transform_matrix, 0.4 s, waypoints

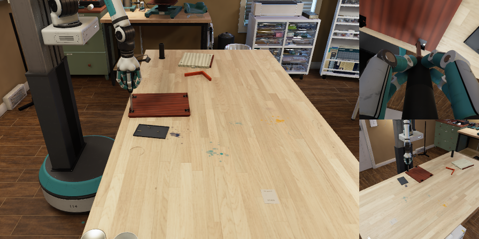R 415 -266 910, 0 -1 -100, -47 -88 1, 26, tips 0 -19 146, 18 -6 145, 12 17 146, -13 19 146, -20 -6 146. Base. Camera 683 -1569 1505, -2 86 -52, 100 2 0
matrix: 0.881 -0.473 0.002 0.415 -0.473 -0.881 -0.007 -0.266 0.005 0.006 -1.000 0.910; gripper: 0.026; thumb: 0.000 -0.019 0.146; index: 0.018 -0.006 0.145; middle: 0.012 0.017 0.146; ring: -0.013 0.019 0.146; little: -0.020 -0.006 0.146
base: 0.000 0.000 0.000

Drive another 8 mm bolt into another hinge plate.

matrix: 0.881 -0.473 0.003 0.415 -0.473 -0.881 -0.007 -0.269 0.006 0.005 -1.000 0.909; gripper: 0.011; thumb: -0.002 0.005 0.131; index: -0.013 0.006 0.121; middle: -0.014 -0.014 0.114; ring: 0.012 -0.011 0.117; little: 0.015 0.006 0.120
